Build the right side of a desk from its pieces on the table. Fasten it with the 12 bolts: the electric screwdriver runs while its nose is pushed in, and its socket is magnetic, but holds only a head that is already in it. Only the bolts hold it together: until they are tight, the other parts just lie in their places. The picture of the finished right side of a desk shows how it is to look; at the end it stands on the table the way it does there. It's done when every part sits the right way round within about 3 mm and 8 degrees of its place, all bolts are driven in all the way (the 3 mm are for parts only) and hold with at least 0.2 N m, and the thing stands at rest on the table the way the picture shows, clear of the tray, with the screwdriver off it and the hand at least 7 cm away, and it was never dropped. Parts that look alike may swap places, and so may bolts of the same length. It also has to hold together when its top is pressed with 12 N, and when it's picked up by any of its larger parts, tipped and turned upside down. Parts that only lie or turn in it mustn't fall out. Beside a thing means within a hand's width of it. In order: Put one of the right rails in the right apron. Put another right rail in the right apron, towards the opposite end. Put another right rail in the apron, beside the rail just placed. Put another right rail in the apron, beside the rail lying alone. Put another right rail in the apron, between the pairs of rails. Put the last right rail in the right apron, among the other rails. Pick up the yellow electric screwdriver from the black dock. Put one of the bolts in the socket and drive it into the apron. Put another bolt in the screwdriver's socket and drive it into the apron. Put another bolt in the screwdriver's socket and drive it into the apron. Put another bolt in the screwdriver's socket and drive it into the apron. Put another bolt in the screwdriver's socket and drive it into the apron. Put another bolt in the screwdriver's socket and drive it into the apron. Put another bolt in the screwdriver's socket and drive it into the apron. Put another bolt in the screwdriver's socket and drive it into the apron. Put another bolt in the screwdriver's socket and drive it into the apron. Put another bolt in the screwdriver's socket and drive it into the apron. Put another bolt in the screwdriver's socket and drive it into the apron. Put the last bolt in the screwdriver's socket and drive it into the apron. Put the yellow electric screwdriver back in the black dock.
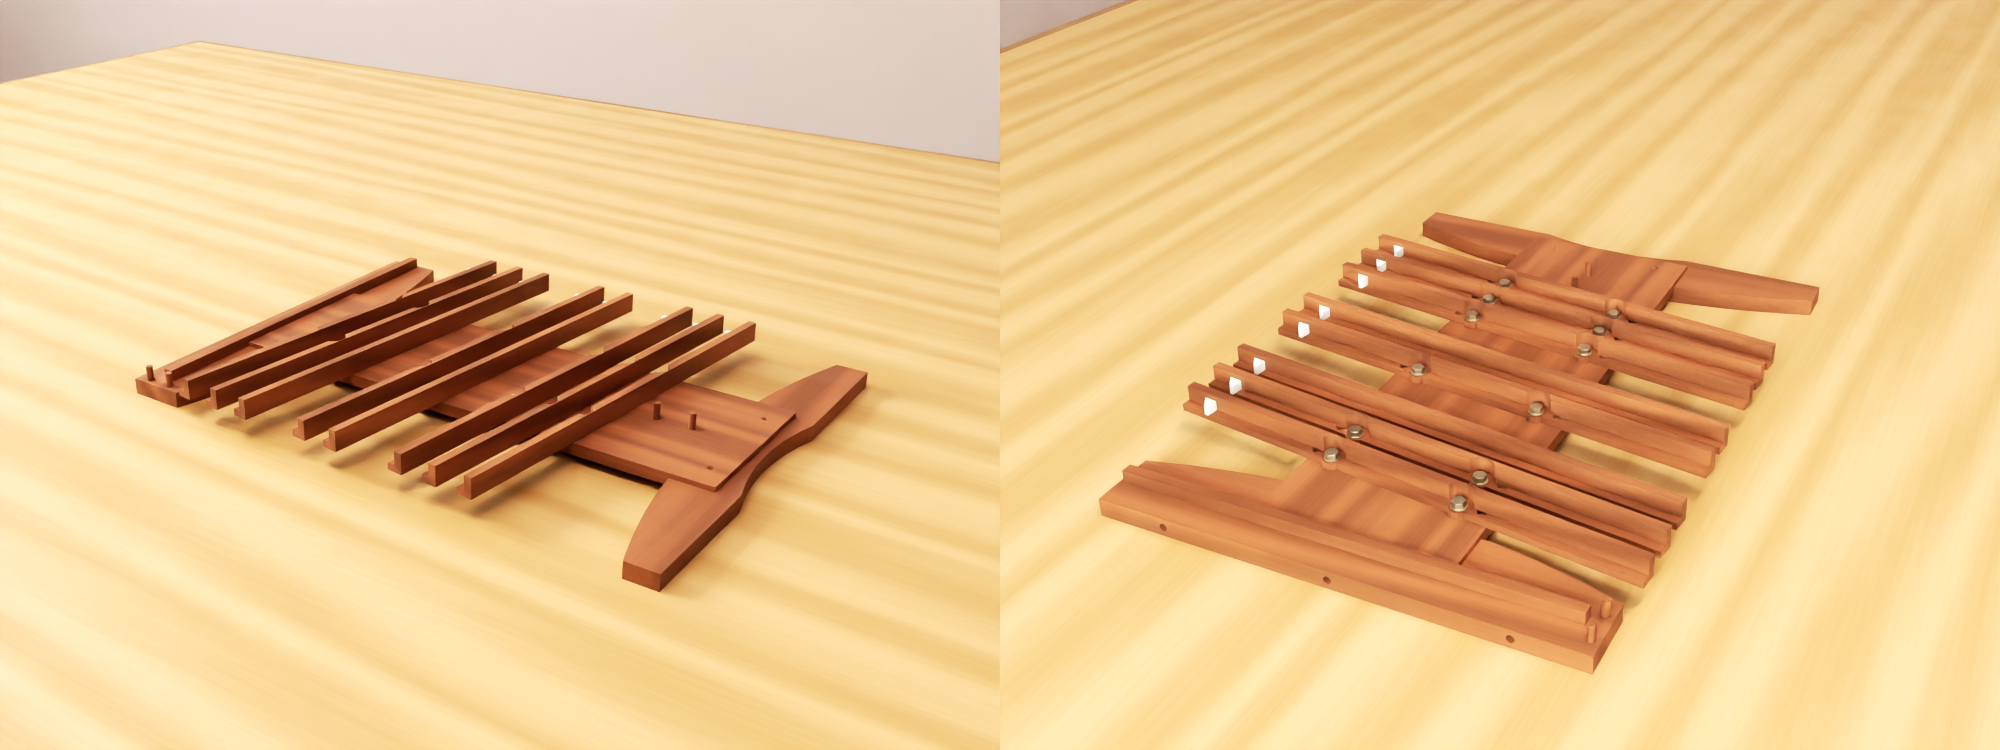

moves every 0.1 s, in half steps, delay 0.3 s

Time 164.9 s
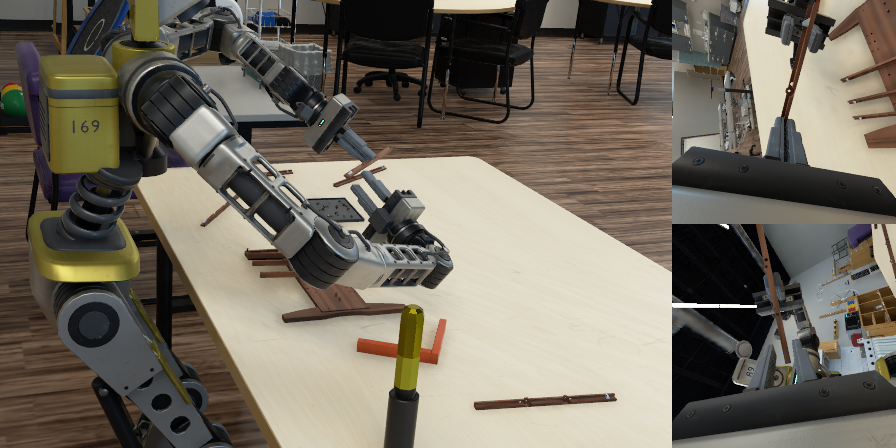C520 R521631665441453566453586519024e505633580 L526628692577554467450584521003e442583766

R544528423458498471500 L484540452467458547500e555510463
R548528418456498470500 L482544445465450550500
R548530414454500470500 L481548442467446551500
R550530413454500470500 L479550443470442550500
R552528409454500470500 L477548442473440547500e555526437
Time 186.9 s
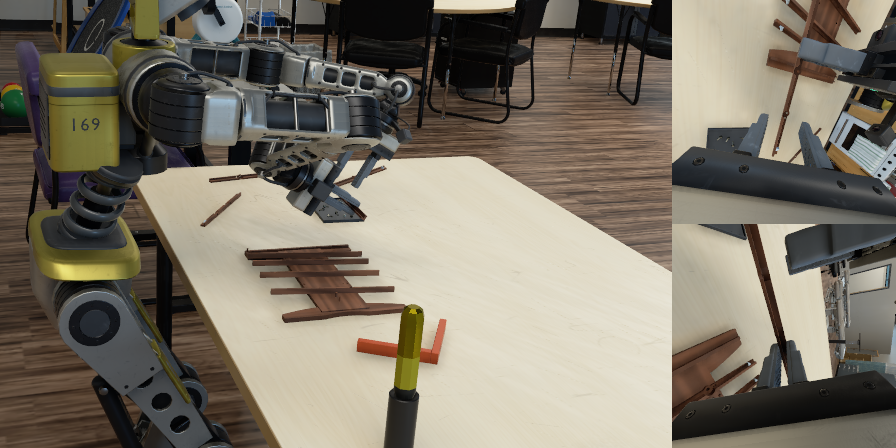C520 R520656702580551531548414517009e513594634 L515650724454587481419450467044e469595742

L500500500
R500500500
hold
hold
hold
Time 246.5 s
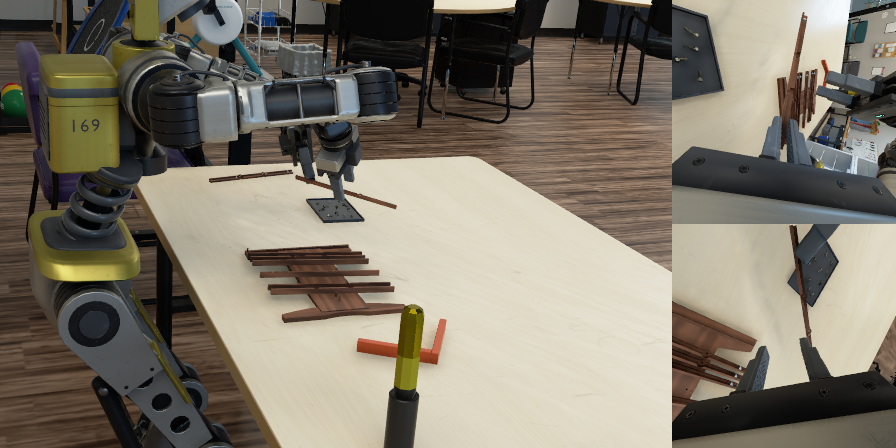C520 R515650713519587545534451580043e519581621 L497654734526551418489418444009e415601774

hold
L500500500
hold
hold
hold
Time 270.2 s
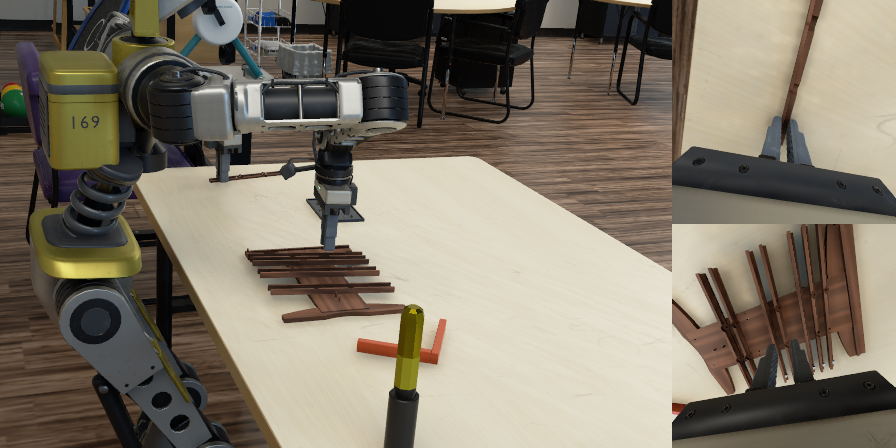C520 R507665669499600501480499598034e522580604 L443681806500600500552500415009e388591773

R467452582561526500500 L510454472493506501500
R465448587565526502500 L515460450488510502500
R466452585561524505500 L521472426482516501500
R471464577554520506500 L528484410478520501500
R482486562538514503500 L532488400475520502500
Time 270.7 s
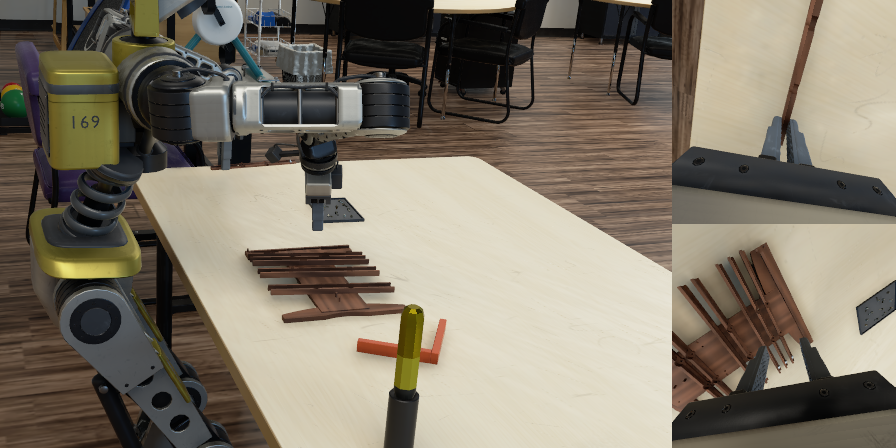C520 R501656685505591540498460592043e522581600 L444671802500600497550497413009e385589772

R489502545523508503500 L533486397475520502500
R496510529e497524516 L532486396474522500500
R499512517 L530486395473522497500
L530486395473520497500e526502505
L529486397473520497500
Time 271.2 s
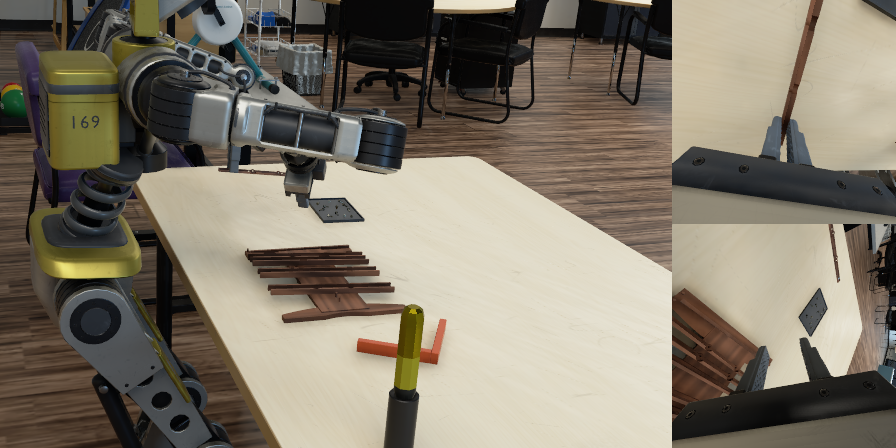C520 R495650702509572569511431571043e522595601 L452666777496597477534479408009e387589773

R502502501 L531486398474520495500
L531486398475520493500
R500500500 L530482400475520493500
L530482400473518493500e541510505
L530484400473518493500
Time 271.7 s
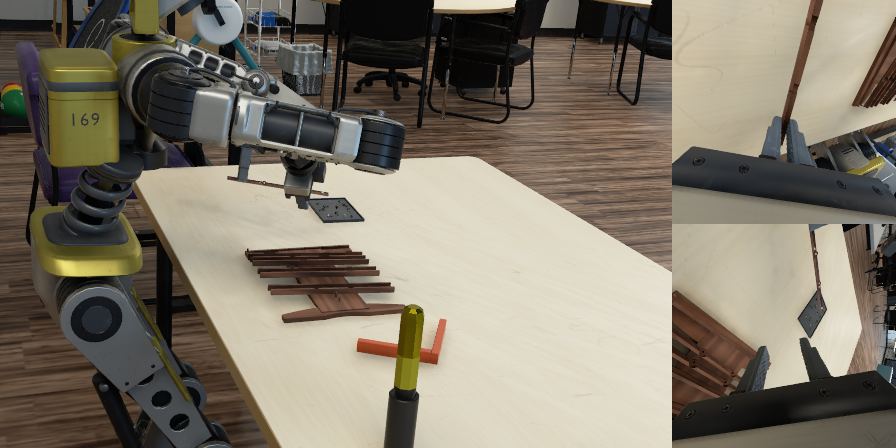C520 R496652704509572569511431571043e522596603 L460662749493589455515456411009e394591774

L528484403473516491500
L527486412475514492500
L524488428480512491500
L517492451487508494500
L509496469493504497500
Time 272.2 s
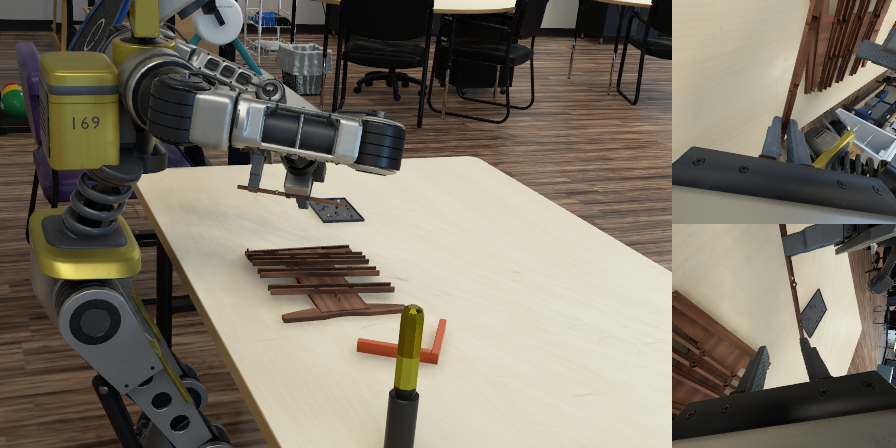C520 R496652704509572569511431571043e522596603 L468658722490576436497436423009e406595775

hold
L502500496498500499500
hold
hold
hold
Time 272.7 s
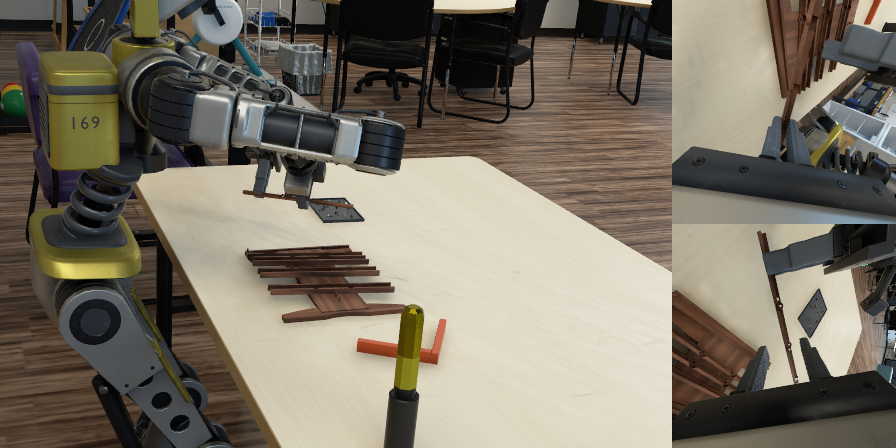C520 R496652704509572569511431571043e522596603 L471656712489571430490429430009e412598774

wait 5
R500500500500500500476
R500502504
R501506509
R501514513
R501518518500502500500
R501518518
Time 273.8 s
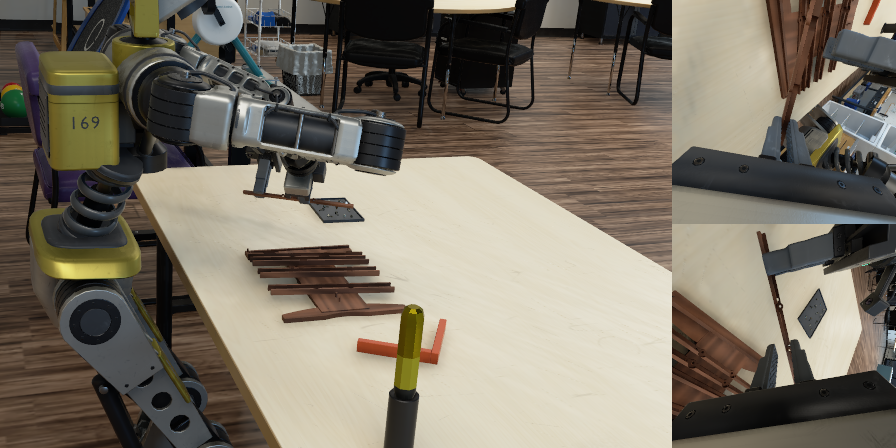C520 R496652704509572569511431571019e522596603 L471656712489571430490429430009e412598774

R500514515
R501510509
R500504504
hold
hold
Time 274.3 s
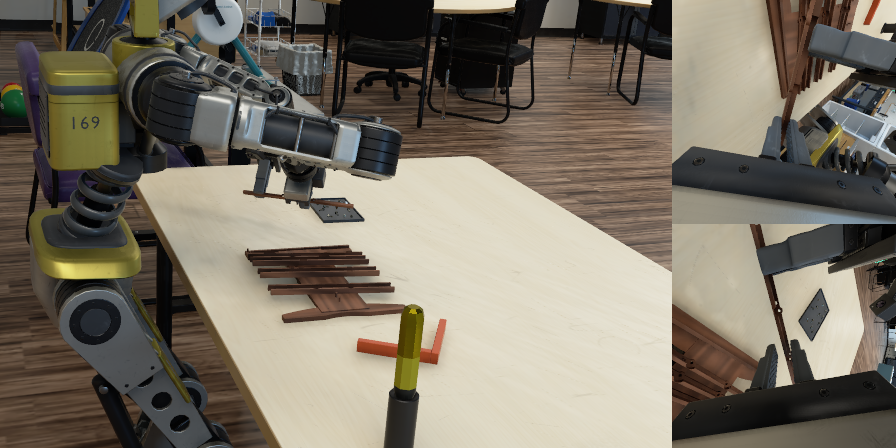C520 R496656709510572569512431571019e521600607 L471656712489571430490429430009e412598774

R500500500499500502480
hold
hold
hold
hold
hold
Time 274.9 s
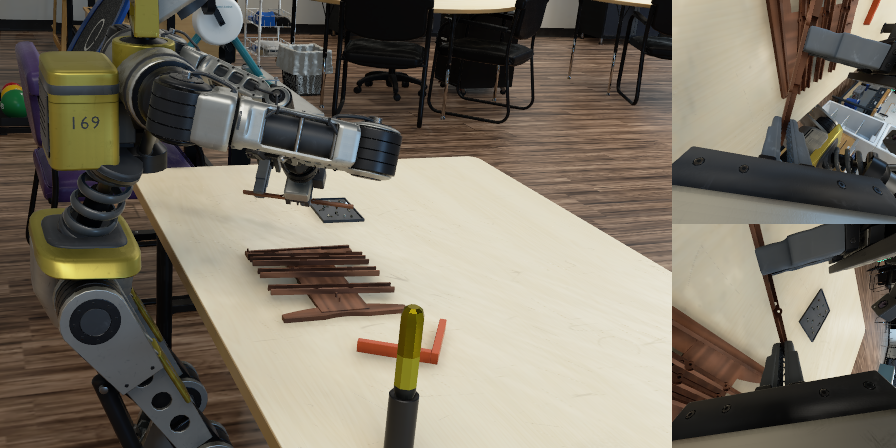C520 R496657709509572569512431571003e521600608 L471656712489571430490429430009e412598774

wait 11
L500500500500500500515
hold
hold
hold
hold
L501498503
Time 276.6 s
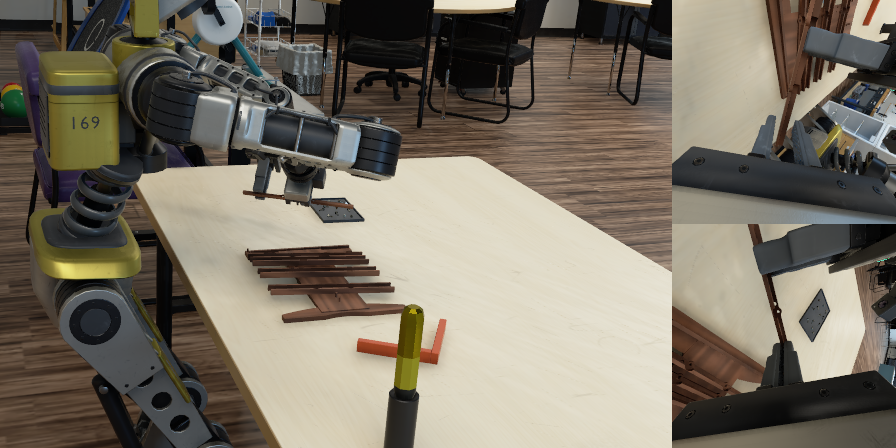C520 R496657709509572568512431571003e521600608 L471656712489571430490429430024e412598774

L502490510
L504480521
R501500498 L504472530
R502502494498500499500 L507468535
R507504479492496499500 L507468534
R514508458482494497500 L504476526
R520514433471490496500e509440480 L503486514
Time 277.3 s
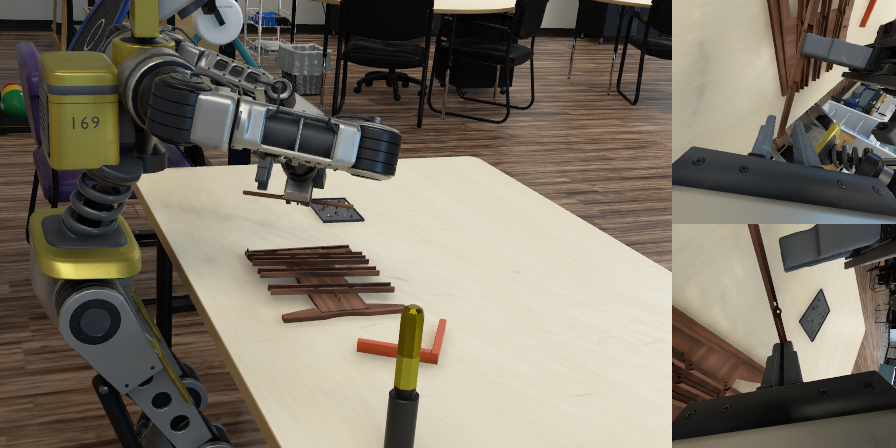C520 R496657709509572568512431571003e521600608 L472651717489571430490429430024e411597775

R527520412460486496500 L502494505
R533520399454482496500
R533520392451480497500 L500500500
R532520390452480501500
R533520388452478501500
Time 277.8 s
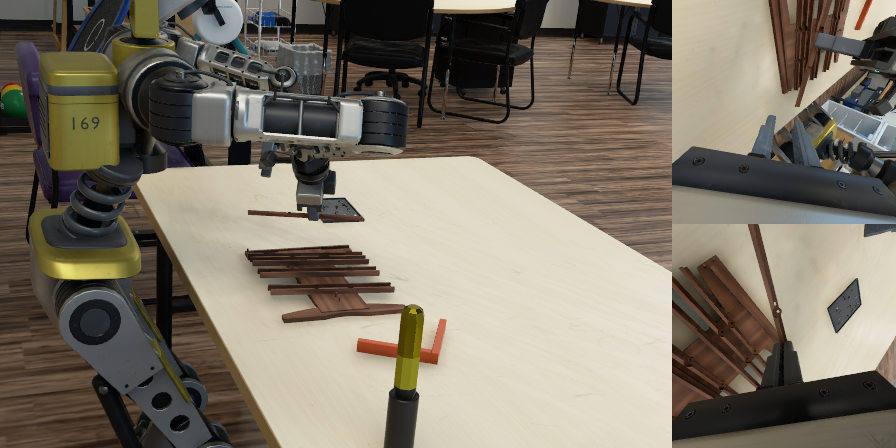C520 R501660692507586550503450587003e522589603 L473647722489571430490429430024e410595775

R533524392455480503500
R529526406462482503500
R522530429470486504500e500498496
R512534457480492502500
R504534480489496500500
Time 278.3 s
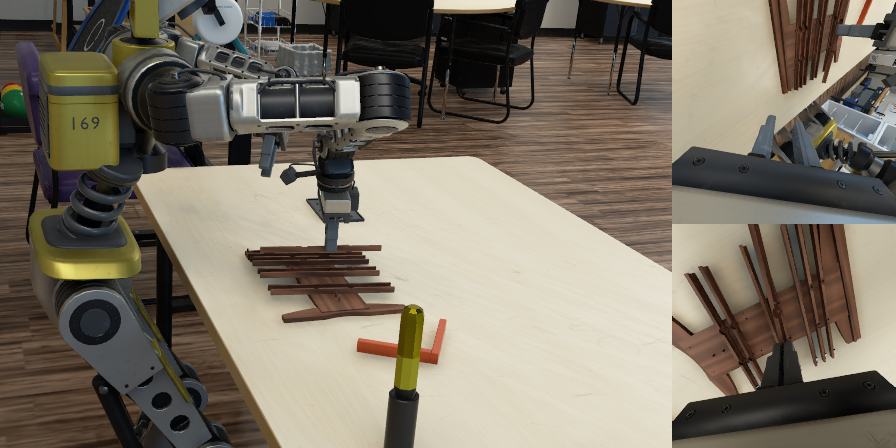C520 R510666663500599511485489598003e522577595 L473647722489571430490429430024e410595775

R503526493
R503514499
hold
R499502502
hold
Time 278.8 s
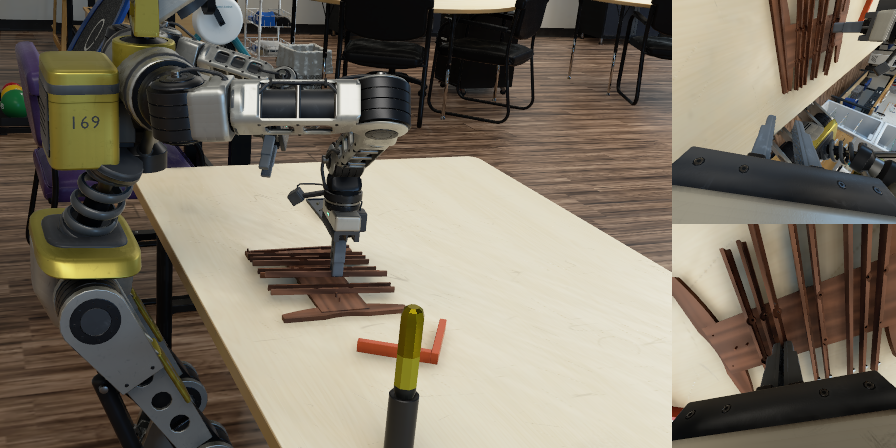C520 R512673655499600499479501598003e522579595 L473647722489571430490429430024e410595775

R500500500
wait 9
R500504500
R500508500
R503512499
R503512499503500499500
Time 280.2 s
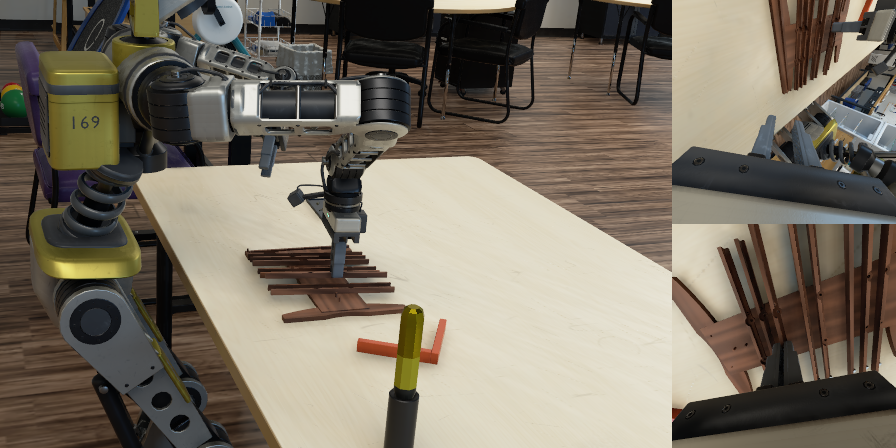C520 R512674655499600499479501598003e522580596 L473647722489571430490429430024e410595775

R501510498
R498508499
R500506500
R502504501
hold
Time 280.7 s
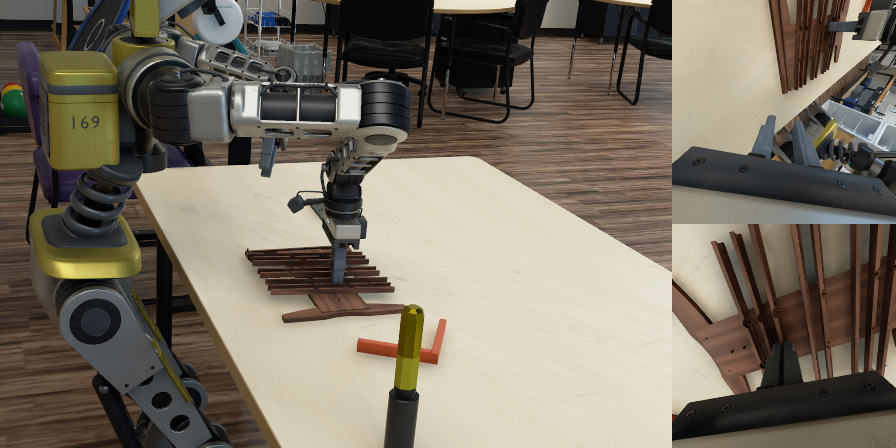C520 R513676655499600500480500598003e522582595 L473647722489571430490429430024e410595775

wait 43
R502498501
R502498501500500500514
R500498500500500500506
hold
hold
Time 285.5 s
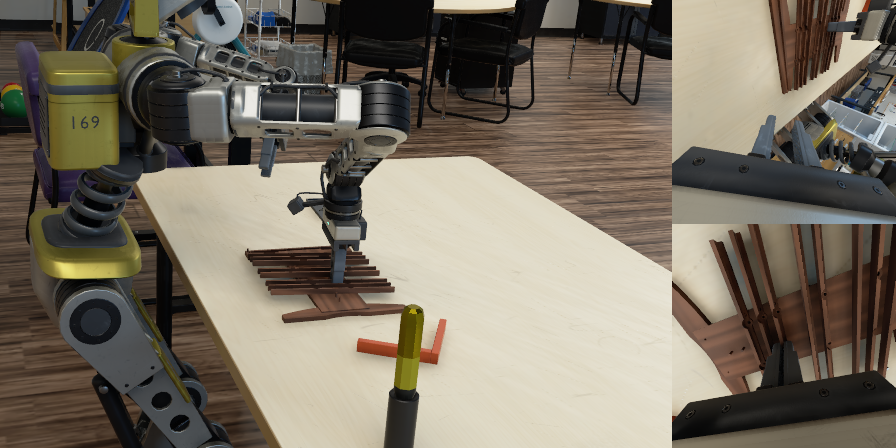C520 R513677655499600500479500598003e522582596 L473647722489571430490429430024e410595775

hold
R500498500
R500496500
R500488500
R501478498
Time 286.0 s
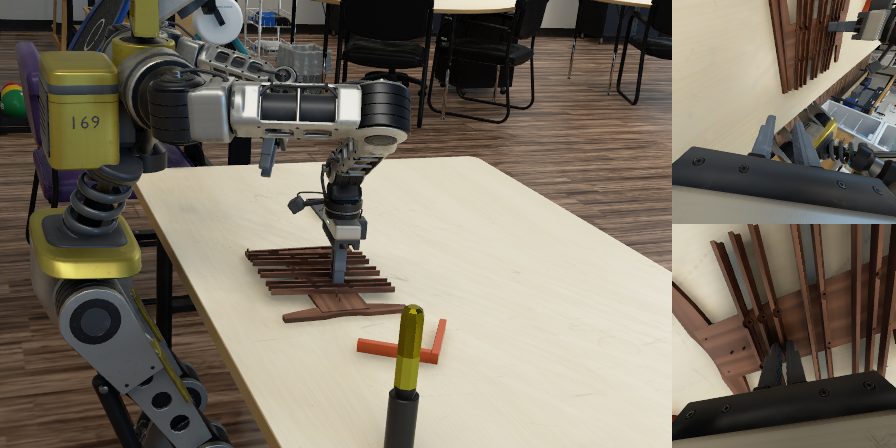C520 R513677655499600500479500598007e522582595 L473647722489571430490429430024e410595775

R500466496500502500500
R500456489500506500540
R504450471499518497540
R506452450499530497540
R511456429499544497538e479466421
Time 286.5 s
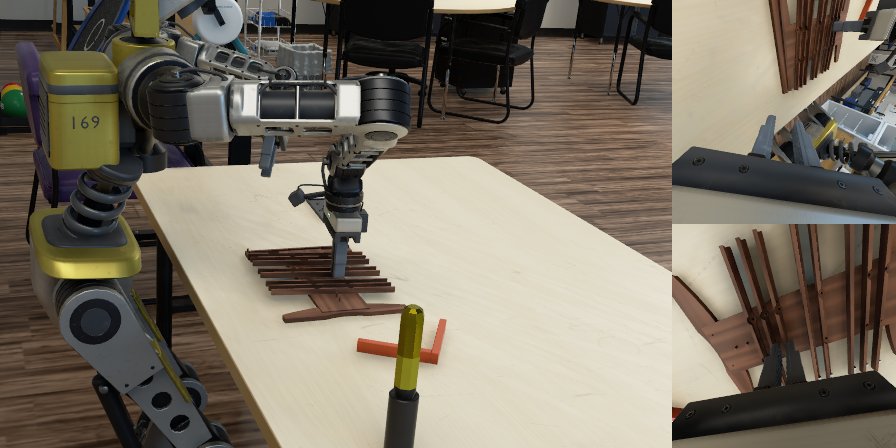C520 R513672655499600500480500598007e522579594 L473647722489571430490429430024e410595775

R514460412501554498500e472486399
R515464404502558496500
R515468400501560494500
R514468402501560494500e437522388
R515466404502560494500 Le500500500
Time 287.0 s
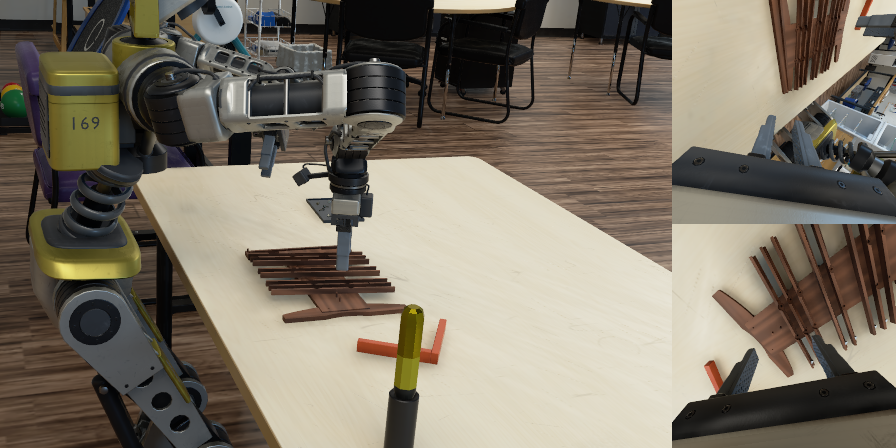C520 R515659640502600500512500599075e518572575 L473647722489570430490429430024e410594775

R518468401502560494500e421532401
R520468402502560494500
R517468400503560497500
R516464402504560495500
R516464402505560493500
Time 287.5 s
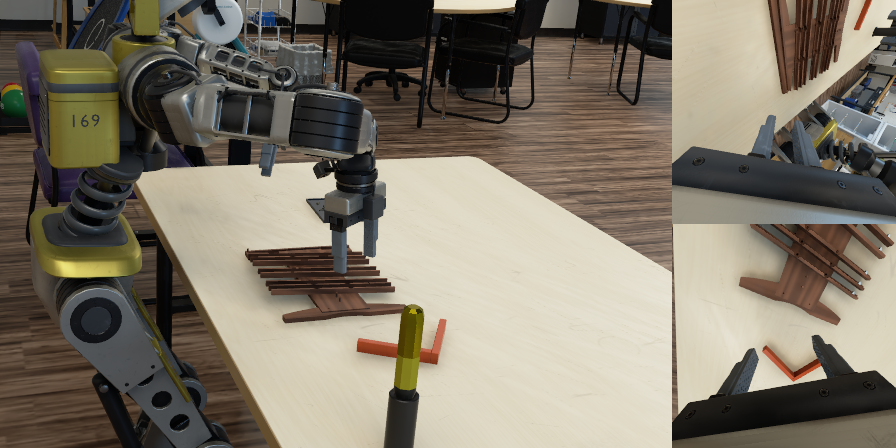C520 R520650614507600500563495578075e500576545 L473647722489571430490429430024e410594775

R518464403505560493500
R518464401504560495500
R519464399506558496500e434546482
R517464400507558494500
R516464402508560492500
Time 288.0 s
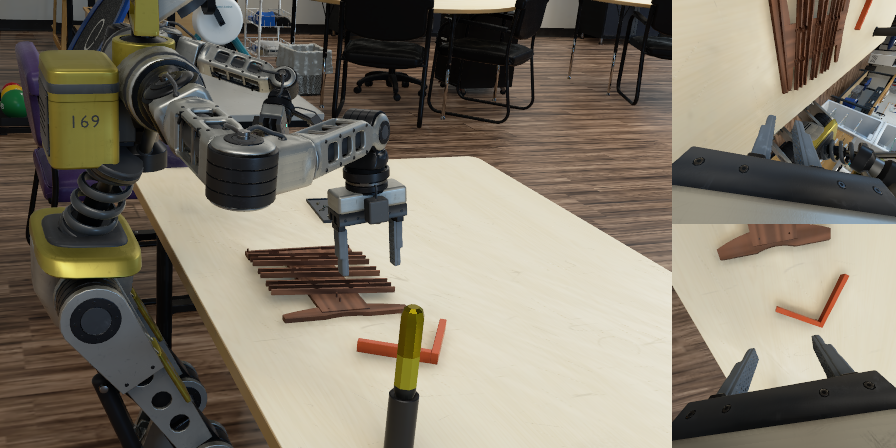C520 R524641588512599500594489532075e475589529 L473647722489570430490429430024e410594775

R517464400507560494500
R517464400509560495500e472524499
R514466402509558493500e475514498
R511466403509558493500e474492495
R516466402509558493500
